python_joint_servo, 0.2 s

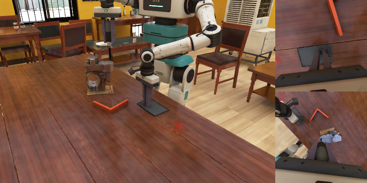R joints 100 18 -88 84 -81 95 37, 481 -46 300, 0 1 -100, 50 -86 0, 30. L joints 63 39 -87 85 -109 76 36, 473 218 16, -4 0 -100, -20 -98 0, 13. Torso joints 408. Base. Camera 1214 818 553, -67 -60 -44, -67 74 1
right.servo_j([1.744, 0.306, -1.537, 1.469, -1.414, 1.663, 0.648])
right.gripper.move(0.030)
left.servo_j([1.103, 0.676, -1.516, 1.488, -1.901, 1.333, 0.634])
left.gripper.move(0.013)
torso.move(0.408)
base.move(0.000, 0.000, 0.000)

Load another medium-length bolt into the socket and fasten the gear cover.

right.servo_j([1.744, 0.305, -1.537, 1.472, -1.415, 1.662, 0.652])
right.gripper.move(0.000)
